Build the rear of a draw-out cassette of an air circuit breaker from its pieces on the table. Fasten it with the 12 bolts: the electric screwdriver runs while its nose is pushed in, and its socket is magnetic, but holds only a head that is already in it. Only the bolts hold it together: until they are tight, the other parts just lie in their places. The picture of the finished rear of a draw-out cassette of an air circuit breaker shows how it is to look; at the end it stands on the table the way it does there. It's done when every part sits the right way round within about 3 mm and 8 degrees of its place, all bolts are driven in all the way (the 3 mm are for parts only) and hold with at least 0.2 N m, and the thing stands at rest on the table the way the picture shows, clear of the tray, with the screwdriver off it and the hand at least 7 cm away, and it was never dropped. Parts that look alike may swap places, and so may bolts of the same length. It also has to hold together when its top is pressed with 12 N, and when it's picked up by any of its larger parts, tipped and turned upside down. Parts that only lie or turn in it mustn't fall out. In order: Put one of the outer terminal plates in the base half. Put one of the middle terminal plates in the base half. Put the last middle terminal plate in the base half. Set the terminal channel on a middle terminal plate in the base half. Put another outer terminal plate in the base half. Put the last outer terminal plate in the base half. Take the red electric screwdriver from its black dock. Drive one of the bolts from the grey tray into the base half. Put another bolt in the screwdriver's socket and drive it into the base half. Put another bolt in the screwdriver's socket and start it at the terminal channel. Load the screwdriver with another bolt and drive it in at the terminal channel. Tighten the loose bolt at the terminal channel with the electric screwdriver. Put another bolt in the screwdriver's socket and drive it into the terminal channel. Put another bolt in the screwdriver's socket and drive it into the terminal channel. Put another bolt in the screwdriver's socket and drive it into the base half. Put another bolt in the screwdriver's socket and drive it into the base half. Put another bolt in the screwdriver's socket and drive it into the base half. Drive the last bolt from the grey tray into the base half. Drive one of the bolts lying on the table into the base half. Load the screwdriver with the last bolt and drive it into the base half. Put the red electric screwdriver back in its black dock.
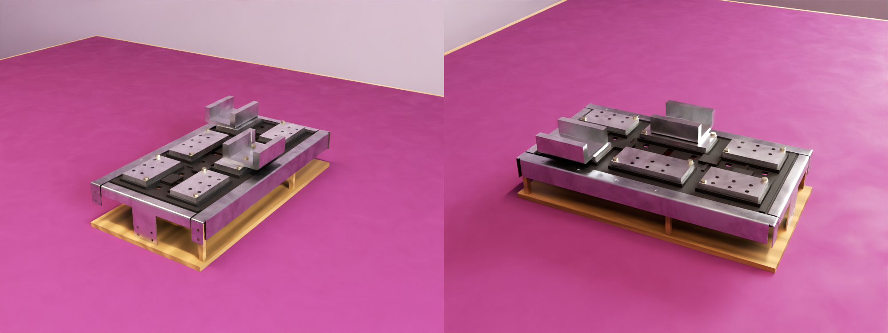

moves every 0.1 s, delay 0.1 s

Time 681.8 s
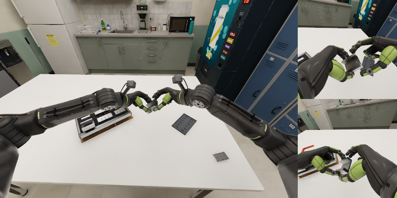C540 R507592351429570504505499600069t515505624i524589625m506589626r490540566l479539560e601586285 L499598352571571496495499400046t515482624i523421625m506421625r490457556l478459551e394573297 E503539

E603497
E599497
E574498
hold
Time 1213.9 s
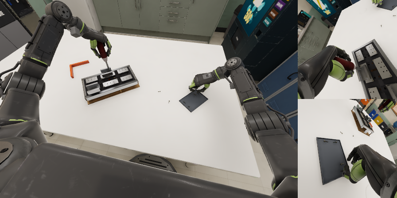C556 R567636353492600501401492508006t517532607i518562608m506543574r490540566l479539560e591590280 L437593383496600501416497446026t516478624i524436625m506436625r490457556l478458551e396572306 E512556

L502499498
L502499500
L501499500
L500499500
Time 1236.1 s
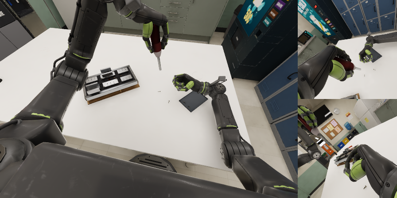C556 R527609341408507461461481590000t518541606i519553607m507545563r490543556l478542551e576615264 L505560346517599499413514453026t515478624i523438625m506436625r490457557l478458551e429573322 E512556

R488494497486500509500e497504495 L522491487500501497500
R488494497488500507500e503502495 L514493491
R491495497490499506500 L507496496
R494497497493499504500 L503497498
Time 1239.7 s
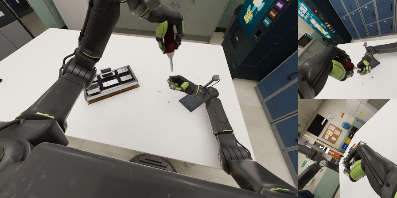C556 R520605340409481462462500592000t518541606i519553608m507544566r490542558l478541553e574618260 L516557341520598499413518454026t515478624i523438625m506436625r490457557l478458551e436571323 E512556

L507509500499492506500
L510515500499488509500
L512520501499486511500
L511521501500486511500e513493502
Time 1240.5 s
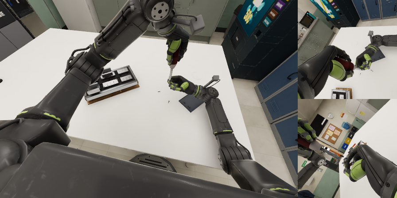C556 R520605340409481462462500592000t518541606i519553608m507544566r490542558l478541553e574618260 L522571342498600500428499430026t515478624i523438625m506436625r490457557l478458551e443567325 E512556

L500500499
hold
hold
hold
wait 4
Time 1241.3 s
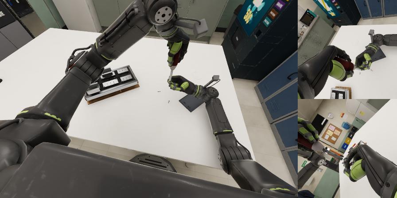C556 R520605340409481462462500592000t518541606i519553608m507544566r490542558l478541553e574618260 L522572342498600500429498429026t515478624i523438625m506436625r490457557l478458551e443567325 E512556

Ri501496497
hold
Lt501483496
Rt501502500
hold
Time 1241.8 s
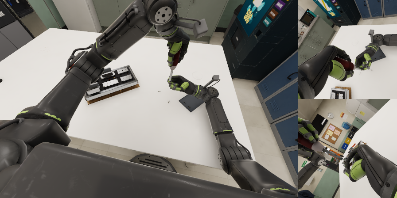C556 R520605340409481462462500592000t518541606i519553607m507545566r490542558l478541553e574618260 L522572342498600500429498429026t515478624i523438625m506436625r490457557l478458551e443567325 E512556

hold
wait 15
Rt500502499
hold
R499498500
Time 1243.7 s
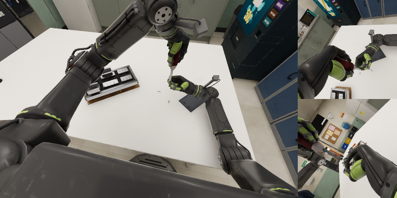C556 R520605340409481462462500592000t518541606i519553608m507545566r490542558l478541553e574618260 L522572342498600500429498429026t515478624i523437625m506436625r490457557l478458551e443567325 E512556

R499496501499500498500
R500495502499500497500
R500495502500500497500
R499496501500500498500e506496504
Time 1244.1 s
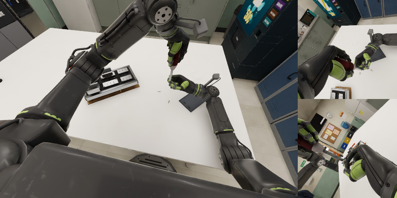C556 R520604341409483463462501592000t518541606i519553607m507545566r490542558l478541553e575618261 L522572342498600500429498429026t515478624i523437625m506436625r490457557l478458551e443567325 E512556

R499496500
R500497500500500499500
R499497499 L500498498
hold
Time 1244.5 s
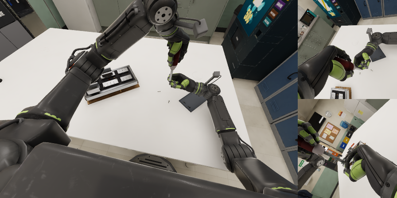C556 R520603342409485463462502592000t518541606i519553607m507545566r490542558l478541553e576616262 L522572342498600500429498429026t515478624i523437625m506436625r490457557l478458551e443567325 E512556

R499498499
R500498499
R501497498
hold
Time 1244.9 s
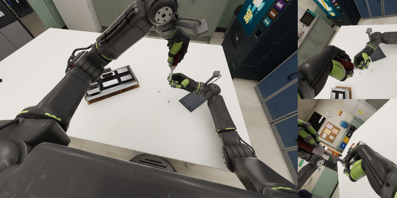C556 R520603341409485462462503592000t518541606i519553607m507545566r490542558l478541553e577616262 L522572342497600500429498429026t515478624i523437625m506436625r490457557l478458551e443567325 E512556

R500497500
hold
R499497500 Lm500509496
R498497499 L499499499
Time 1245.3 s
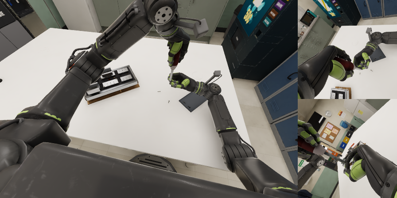C556 R520602341409485462462503592000t518540606i519553607m507545566r490542558l478541553e577616262 L522572342498600500429498429026t515478624i523437625m506436625r490457557l478458551e443567325 E512556

R499497498
R500498497
R501498498
hold
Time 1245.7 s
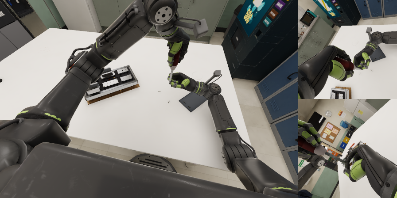C556 R520602341409485462462503592000t518540606i519553608m507545566r490542558l478541553e577616261 L522572342498600500429498429026t515478624i523437625m506436625r490457557l478458551e443567325 E512556

hold
R499499500t501503499
R498500500t501504499i501495497m500500499r500500499l501501499
R499501499m500500498r500501498
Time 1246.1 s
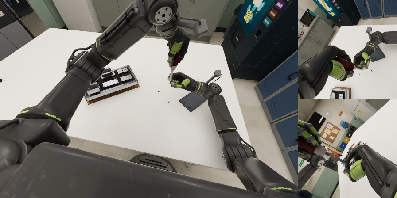C556 R520602341409485462462503592000t518540606i519553608m507545566r490542558l478541553e577616261 L522572342498600500429498429026t515478624i523437625m506436625r490457557l478458551e443567325 E512556

R499502499l500501498 L499498499500500501500
R500502499m500500498
hold
hold
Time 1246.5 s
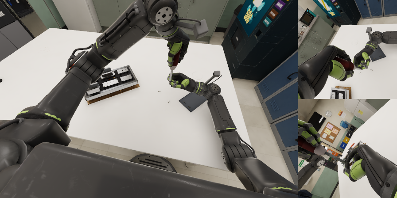C556 R520602341409485462462502592000t518541606i519553608m507545564r490543557l478542552e577616262 L522573342497600500429497429026t515478624i523437625m506436625r490457557l478458551e444567325 E512556

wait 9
Li499509497
hold
hold
hold
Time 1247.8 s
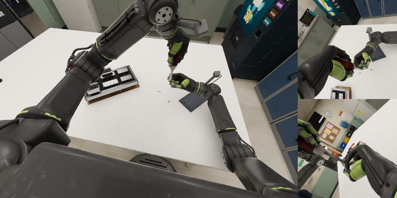C556 R520603341409485462462503592000t518540607i519553608m507545563r490543556l478542551e577616261 L522572342497600500429498429026t515478624i524437625m506436625r490457557l478458551e444566325 E512556

Rt499504498
hold
hold
hold
hold
hold
hold
hold
hold
hold
hold
hold
Rt500504497
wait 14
Ri500496497
hold
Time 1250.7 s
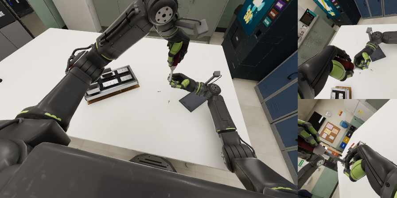C556 R520603341409485462462503592000t518540606i519553608m507545563r490543556l478542551e577616261 L522572342497600500429498429026t515478624i524437625m506436625r490457557l478458551e444566325 E512556

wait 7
Lt501483496
hold
hold
hold
hold
hold
hold
Rt500503498i501497498
Rt500501500i500499500
Rt500499500i500501500
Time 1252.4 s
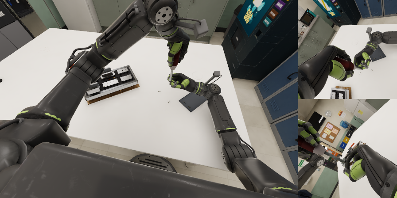C556 R520603341409485462462503592000t518540606i519553608m507545563r490543556l478542551e577616261 L522572342497600500429498429026t515478624i524437625m506436625r490457557l478458551e444566325 E512556

Rt500496500i499504500
Rt500494501i499506500m500500501
R499499499t500495500i499506500m500499505r500498504l500500503
Rm500498507r500499503l501498505
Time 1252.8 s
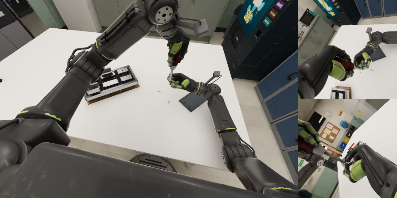C556 R520603341409485462462503592000t518536607i518558608m507545563r490543556l478542551e577616261 L522572342497600500429497429026t515478624i524437625m506436625r490457557l478458551e444566325 E512556

Rm500499507r500498507l500499503
Rm500500506l501498505
Rm499501504r500500504
Rr500500502
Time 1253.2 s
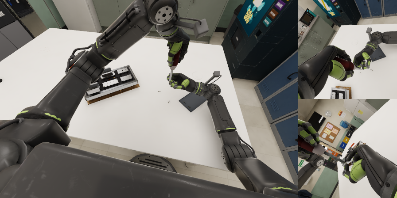C556 R520603341409485462462503592002t518534606i518560608m507543572r490540563l479540557e577616261 L522572342497600499429497429026t515478624i524437625m506436625r490457557l478458551e444566325 E512556

Rm500500502r500500502l500500502
R500499499
R501500500m500500501
R502500501t500504500i501495500
R506502502499500498500 L500498499
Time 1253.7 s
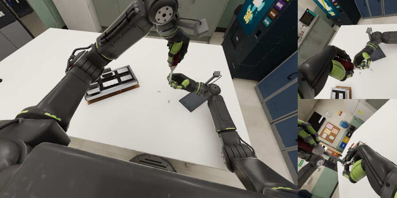C556 R521603342409485462462503592002t518534606i518560608m506543574r490541565l479539559e577616262 L522572342497600500429497429026t515478624i524437625m506436625r490457557l478458551e444566325 E512556

R512504503499500494500t499500500i500499500 L499497499
R521507505498500485500t500502498i500498498m500500498r500500499l500500499 L495495500
R528508506497501475500t500499500i500501500m500501500r500500501l501500500 L487494502
R534509507495503466500 L475496507500502500500
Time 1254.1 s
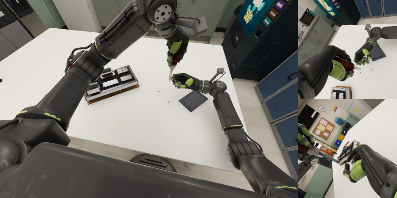C556 R527606344407499463463511592000t518537605i519557607m506543573r490541565l479539559e581613263 L521571342497600499429497429026t515478624i524437625m506436625r490457557l478458551e443566325 E512556

R536511507494505460500t500498501i500502501m500500501l500500501 L463498511500503500500t502483496
R537513507495508457500 L455500512500503500500
R537514506496510456500t500498500 L450501513500503500500
R536516505497513458500 L449502514500503500500t501483496
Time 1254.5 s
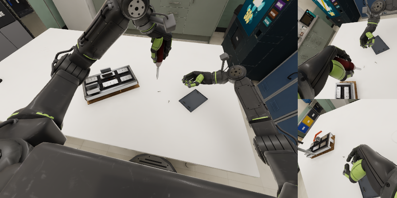C556 R544614347418549469486535593000t518536606i519558608m506544574r490541566l479539560e598600265 L505572347497600500427498432026t516478624i524437625m506436625r490457557l478458551e431568323 E512556

R535517505499516459500 L450503514500503500500
R534519505502519459500 L451504513500503500500
R531520504504520460500 L452504513500503500500
R528522503506522462500 L450504514500503500500
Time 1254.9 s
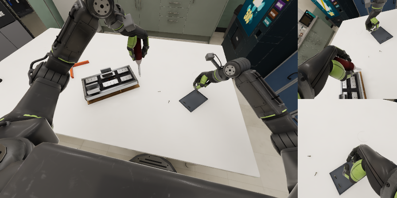C556 R561624350455588485531531590001t518535606i519558608m506543574r490541566l479539560e606590266 L484574354497600500424498436026t516478624i524437625m506436625r490457557l478458551e413571317 E512556

R523521504509521466500 L449505515
R517518503509517473500 L450506515500502501500
R512515500507512481500 L451507514500503501500
R508511499504507489500 L452507513500503500500
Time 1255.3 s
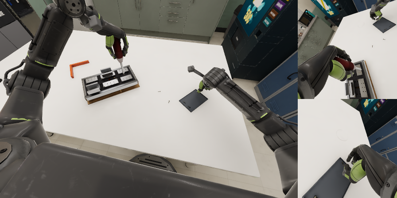C556 R572632353497600503563500578001t518535606i519558608m506543574r490541566l479539560e603591268 L462577361497600500421498439026t516478624i524437625m506436625r490457557l478458551e399573309 E512556

R504506499501503495500 L452508512500503500500
R501502499 L453509513500503500500
L453510513500503501500
L454512513500503501500
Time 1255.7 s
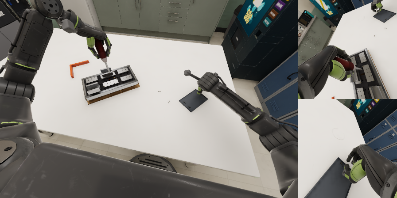C556 R574635353504600505566493575001t518535606i519558608m506543574r490541566l479539560e601593269 L441582367497600500418498442026t516478624i524437625m506436625r490457557l478458551e390573301 E512556

L456514513500503500500
L461515512501502500500
L469514509501502501500
L479509505
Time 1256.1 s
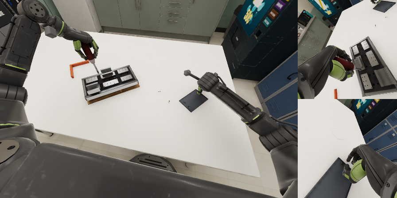C556 R574635353504600505566494575001t518535606i519558608m506543574r490541566l479539560e601593269 L423589373497600500416498446026t516478624i524438625m506436625r490457557l478458551e387572297 E512556

L489504502500501501500
L496501500
L499499499
Lt500483496
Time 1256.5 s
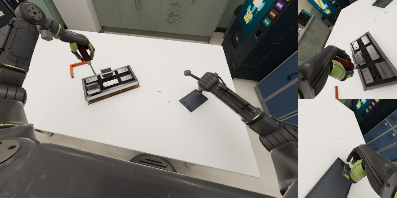C556 R574635353504600505566494575001t518535606i519558608m506543574r490541566l479539560e602593269 L418592374497600500415497447026t516478624i524438625m506436625r490457557l478458551e386572297 E512556

hold
hold
Lm500509497
Lt501483496
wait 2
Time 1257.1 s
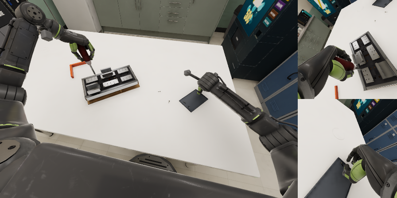C556 R574635353504600505566494575001t518535606i519558608m506543574r490541566l479539560e601593269 L418592374496600500415497447026t515478624i524438625m507436626r490457557l478458551e386572297 E512556

hold
hold
hold
hold
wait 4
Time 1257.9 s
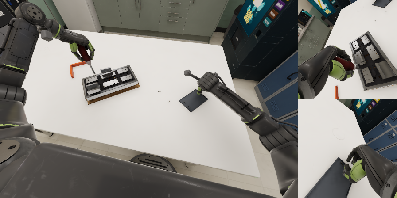C556 R574635353504600505566494575001t518535606i519558608m506543574r490541566l479539560e601593269 L418592374496600500415497447026t515478624i524438625m507436626r490457557l478458551e386572297 E512556

hold
hold
hold
Li498508498
hold
Lm499509496
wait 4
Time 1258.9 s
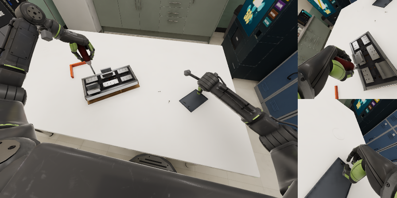C556 R574635353504600505566494575001t518535606i519558608m506543574r490541566l479539560e601593269 L418592374496600500415497447026t515478624i523437626m506437625r490457557l478458551e386572297 E512556

hold
hold
hold
hold
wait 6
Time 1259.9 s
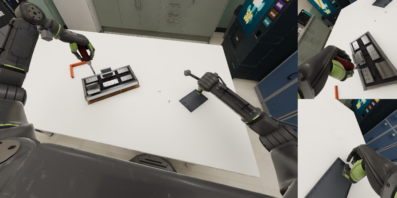C556 R574635353504600505566494575001t518535606i519558608m506543574r490541566l479539560e601593269 L418592374496600500415497447026t515478624i523437626m506437625r490457557l478458551e386572297 E512556

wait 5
Lt500483496
hold
L501498498i499508497
L501499498
L501501498
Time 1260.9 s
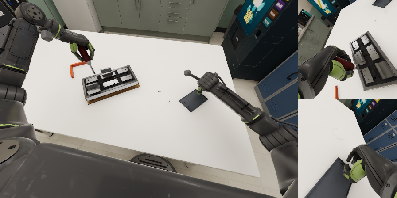C556 R574635353504600505566494575001t518535606i519558608m506543574r490541566l479539560e601593269 L418592374496600500415497447026t515478624i523437625m506437625r490457557l478458551e386572297 E512556

L501502499
L501503499
L501502499
L501502498
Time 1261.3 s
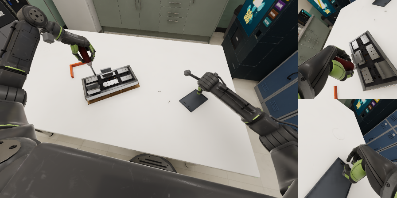C556 R574635353504600505566494575001t518535606i519558608m506543574r490541566l479539560e601593269 L418594374496600500415497447026t515478624i524437625m506437625r490457557l478458551e386573296 E512556

L501501498
L500501498
L500501499
hold
